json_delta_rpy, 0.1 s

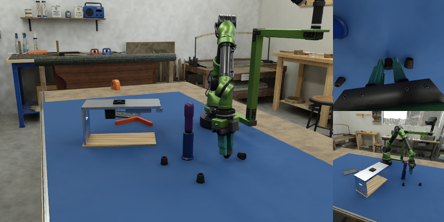R 182 363 39, -3 11 -99, -97 -26 0, 25. Camera 768 1223 473, -36 -89 -27, -93 38 1

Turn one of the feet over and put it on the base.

{"arm": {"position": {"x": -0.1, "y": 1.0, "z": 1.2}, "rotation": {"roll": -4.1, "pitch": -1.2, "yaw": 0.2}, "grip": 0.17}}
